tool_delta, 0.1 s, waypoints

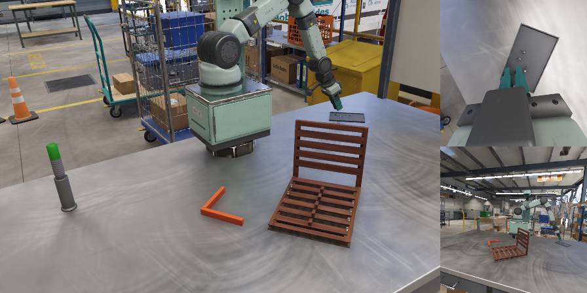R 489 610 1575, 44 89 12, 26 0 -97, 11. Camera 656, -3 44 90, 100 6 0

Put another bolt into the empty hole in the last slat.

R499500502499505501500
